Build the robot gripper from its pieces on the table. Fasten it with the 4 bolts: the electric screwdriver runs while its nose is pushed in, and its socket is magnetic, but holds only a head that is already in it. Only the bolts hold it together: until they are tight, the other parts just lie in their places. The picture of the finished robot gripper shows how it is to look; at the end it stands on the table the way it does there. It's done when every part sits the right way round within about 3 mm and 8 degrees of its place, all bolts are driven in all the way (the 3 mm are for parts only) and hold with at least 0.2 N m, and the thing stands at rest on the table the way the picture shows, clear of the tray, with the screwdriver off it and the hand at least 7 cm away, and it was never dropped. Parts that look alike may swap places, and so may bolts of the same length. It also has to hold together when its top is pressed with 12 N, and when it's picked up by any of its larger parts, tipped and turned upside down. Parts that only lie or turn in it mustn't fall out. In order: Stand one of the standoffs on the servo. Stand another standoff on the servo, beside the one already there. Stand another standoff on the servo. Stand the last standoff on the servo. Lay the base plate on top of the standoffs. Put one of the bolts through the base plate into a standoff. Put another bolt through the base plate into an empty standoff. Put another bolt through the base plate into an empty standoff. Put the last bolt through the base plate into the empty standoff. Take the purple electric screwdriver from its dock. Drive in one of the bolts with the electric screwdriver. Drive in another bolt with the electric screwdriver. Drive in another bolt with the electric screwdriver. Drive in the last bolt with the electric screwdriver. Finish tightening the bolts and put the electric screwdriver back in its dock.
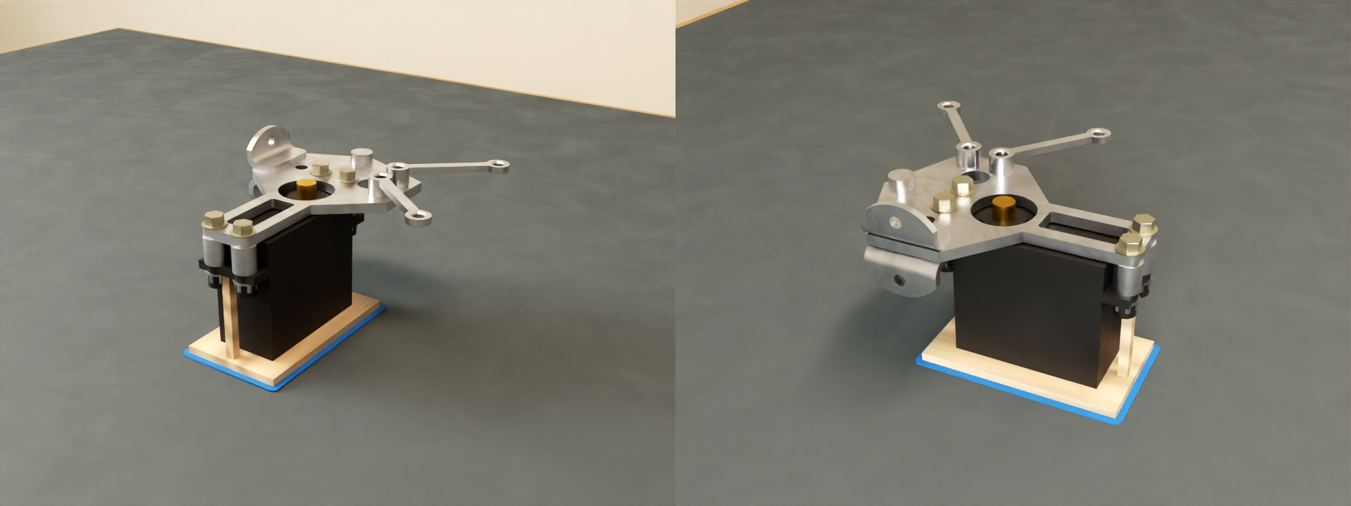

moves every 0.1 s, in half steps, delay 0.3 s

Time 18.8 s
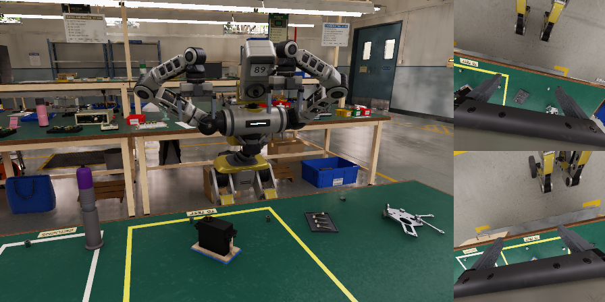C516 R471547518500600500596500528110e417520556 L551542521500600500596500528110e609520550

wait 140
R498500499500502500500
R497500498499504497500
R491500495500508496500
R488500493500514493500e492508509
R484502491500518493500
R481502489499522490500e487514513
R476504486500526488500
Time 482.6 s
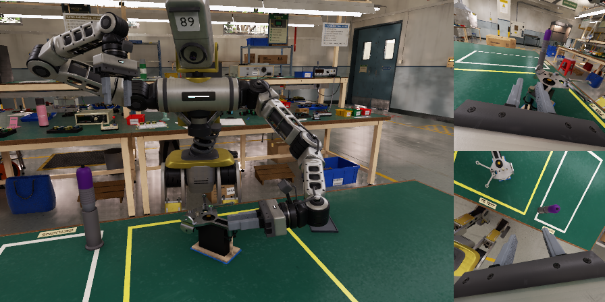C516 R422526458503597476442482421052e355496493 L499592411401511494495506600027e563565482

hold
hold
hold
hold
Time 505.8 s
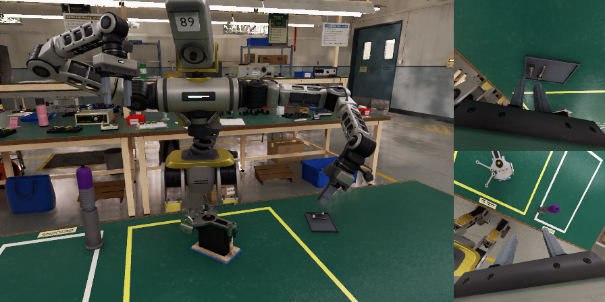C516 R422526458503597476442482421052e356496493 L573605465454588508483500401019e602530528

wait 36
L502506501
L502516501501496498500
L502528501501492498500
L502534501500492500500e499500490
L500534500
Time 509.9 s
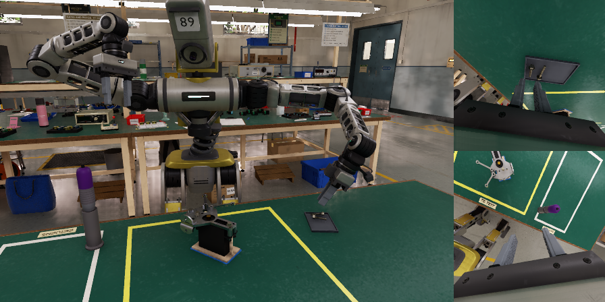C516 R422526458503597476442482421052e356496493 L573606465454588507484500401019e602530528

L500528500
L501520503
L502508501
hold
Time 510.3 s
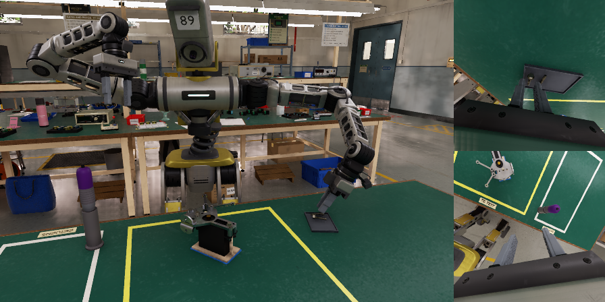C516 R422526458503597476442482421052e355495493 L573613465454588506488500401019e601531526

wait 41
L499502502
L499502502500500500491
hold
hold
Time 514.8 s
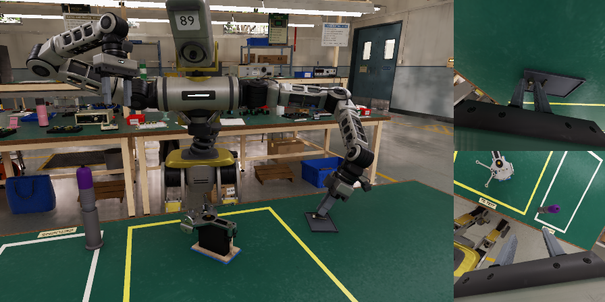C516 R422526458503597476442482421052e355495493 L574615466454588506488500401019e601531526

hold
L500502500500500500495
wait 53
L500498500
L502482501
L500466500497502501500
L491452492491514504500
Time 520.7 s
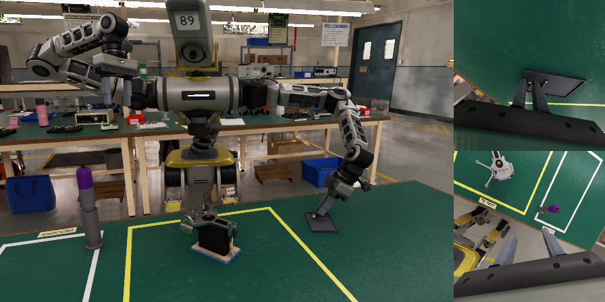C516 R422526458503597476442482421052e355495493 L573615466454588506488500401014e601531526

L479446485483526506500
L466440475472538509500
L456438472464544509500
L449440468462546510500
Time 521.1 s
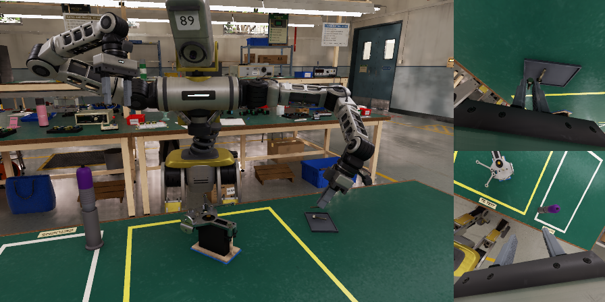C516 R422526458503597476442482421052e355495493 L572607465453588505481495402014e602530528

L446444466460546509500
L443450462458546508500
L444454460457546507500
L443460459458546505500
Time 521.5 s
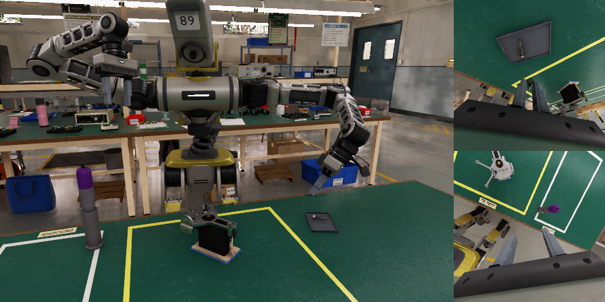C516 R422526458503597476442482421052e355495493 L563594459448585498453469418014e602528529

L441464458458544505500
L439470457456542504500e496498467
L439476457455542501500
L438478456453542500500
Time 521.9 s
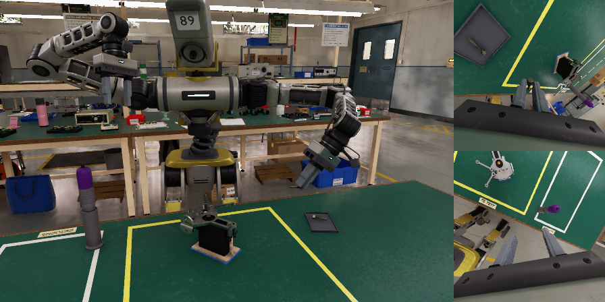C516 R422526458503597476442482421052e355495493 L550585450442581491431445452014e601529525

L438478456453542500500
L439478457453540498500
L442480457453538498500
L442484457451538497500
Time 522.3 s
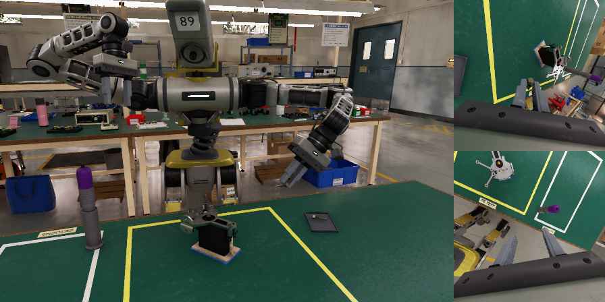C516 R422526458503597476442482421052e355496493 L537579441437576483424436496014e600529517

L442488457451538497500
L443492459450536494500
L444496460450536494500e482510464
L446502461448534493500
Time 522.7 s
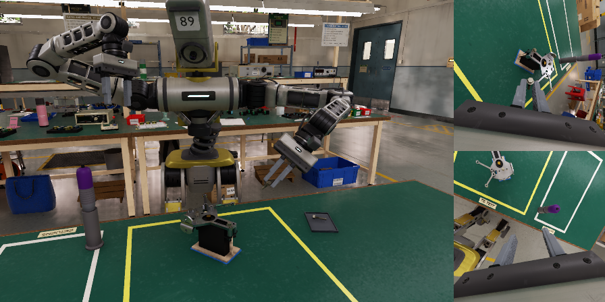C516 R422526458503597476442482421052e355496493 L524575431433570476428444541014e597531508

L450508463449534491500
L455520466448532490500
L460528470449530491500
L468538479458524492500
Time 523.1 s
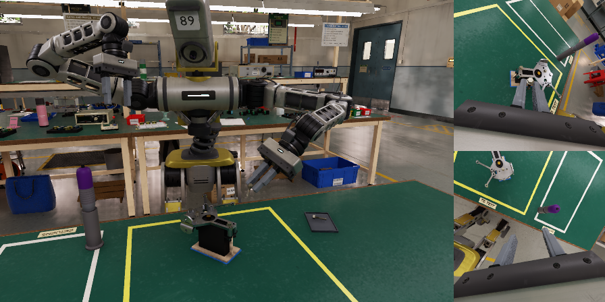C516 R422526458503597476442482421052e355495493 L512575423429564470441470575014e592534500

L480542486469516493500
L490540494484508495500
L498532499
L500518500
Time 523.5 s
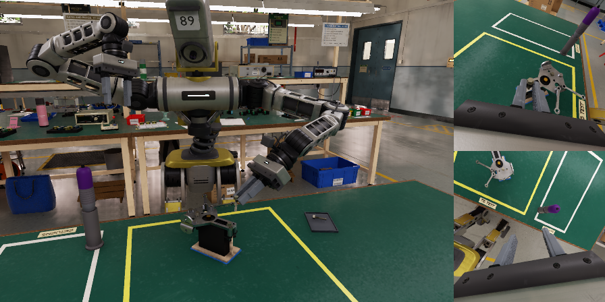C516 R422526458503597476442482421052e355495493 L504582417426557464457501590014e588541494

L500506500500500500500
L500500500
hold
hold
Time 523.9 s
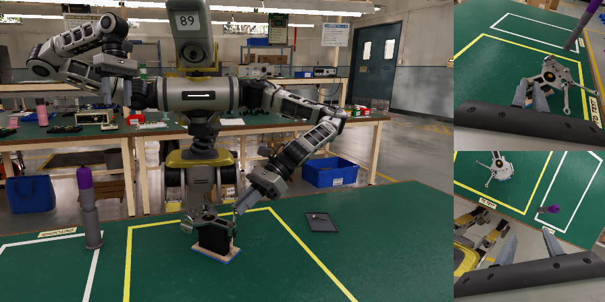C516 R422526458503597476442482421052e355495493 L504587416426557463459506591014e587545494

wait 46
L498504499
hold
L498504499
L499502497
L499502497499502502500
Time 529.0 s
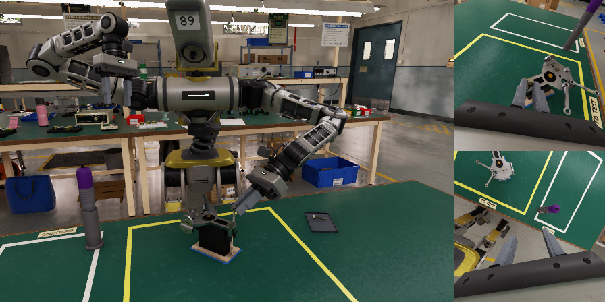C516 R422526458503597476442482421052e355495493 L503588416426557463459506591014e586545494

hold
L500500500500500500500
hold
hold
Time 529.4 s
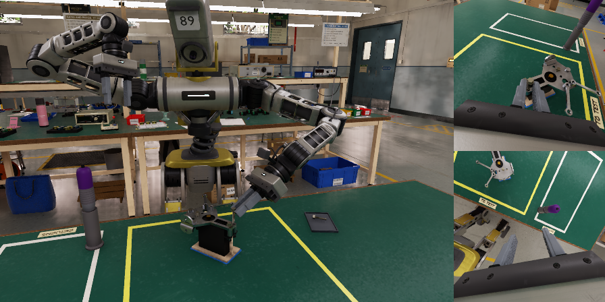C516 R422526458503597476442482421052e355495493 L503588416426556464460506591014e586545494

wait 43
L501500503
L501502503
L502504501
L501506498
hold
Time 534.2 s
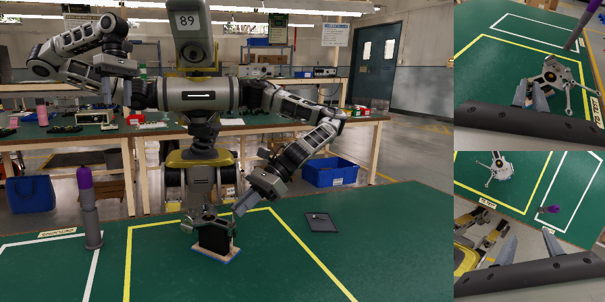C516 R422526458503597476442482421052e355495493 L503588416426556464460506591014e586545494

L498504499
L498506499
L498508499
L500506500
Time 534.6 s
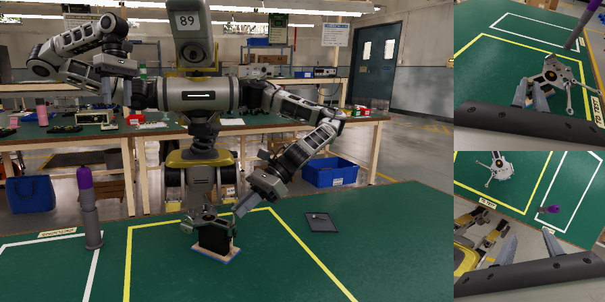C516 R422526458503597476442482421052e355495493 L504589416426556464460506591014e586546494

L500504500
L500504500
L500506500
L500508500
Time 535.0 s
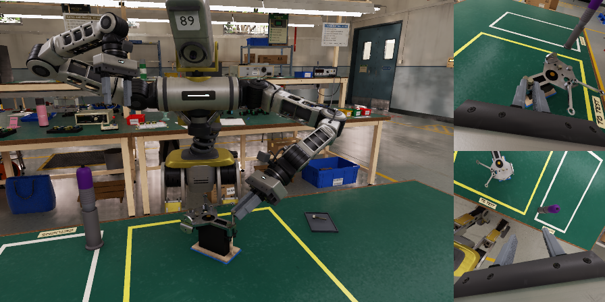C516 R422526458503597476442482421052e355495493 L503590416426556464460506591014e586547494

L500508500
L500508500
L502510501
L502510501
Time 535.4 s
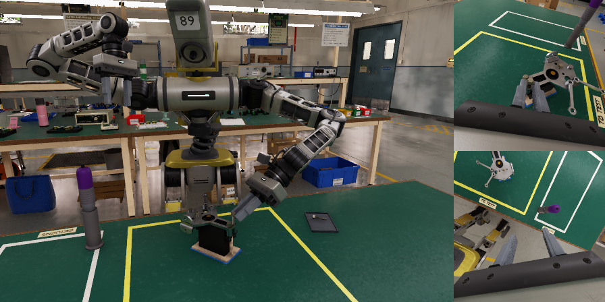C516 R422526458503597476442482421052e355495493 L503592416426556464460506591014e585547494

L500508500
L497508501
L499506502
hold
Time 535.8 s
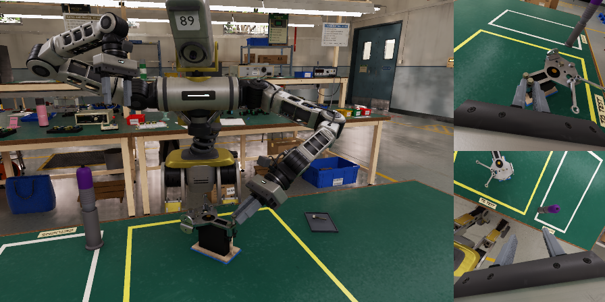C516 R422526458503597476442482421052e355495493 L504594416426556464460506591014e585548494

L500500500
hold
hold
hold
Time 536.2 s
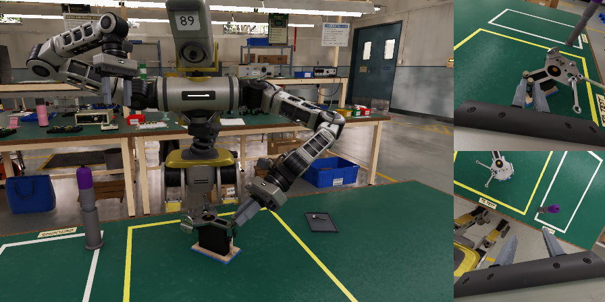C516 R422526458503597476442482421052e355495493 L503595416426556463460506591014e585549494

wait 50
L500500500500500500514
L500500500500500500504
hold
hold
hold
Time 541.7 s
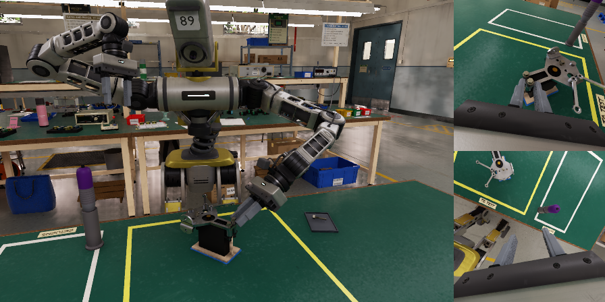C516 R422526458503597476442482421052e355495493 L503595416426556464460506591027e585549494

hold
hold
hold
hold
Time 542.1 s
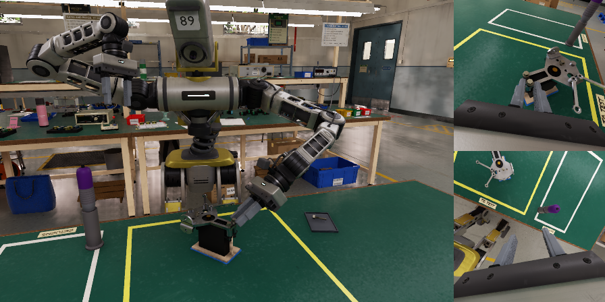C516 R422526458503597476442482421052e355495493 L503595416426556464460506591018e585549494

hold
L503496502
L509486505
L514478508
L517478507
L513484505
hold
